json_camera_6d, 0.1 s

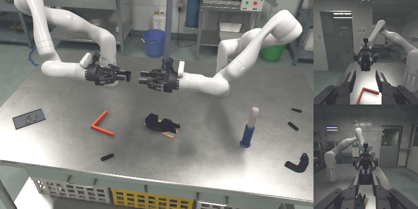R -149 -123 1176, 99 10 -13, -16 63 -76, 28. L -50 -112 1165, -99 -11 12, 16 -63 76, 46. Camera 978, 0 -77 -64
{"right": {"position": [-0.149, -0.123, 1.176], "rotation": [-0.001, -0.773, -0.634, -0.162, 0.626, -0.763], "gripper": 0.028}, "left": {"position": [-0.050, -0.112, 1.165], "rotation": [0.005, -0.768, -0.641, 0.159, -0.632, 0.758], "gripper": 0.046}}

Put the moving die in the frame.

{"right": {"position": [-0.149, -0.124, 1.176], "rotation": [-0.002, -0.773, -0.634, -0.162, 0.626, -0.763], "gripper": 0.000}, "left": {"position": [-0.056, -0.113, 1.166], "rotation": [0.005, -0.769, -0.639, 0.156, -0.631, 0.760], "gripper": 0.046}}
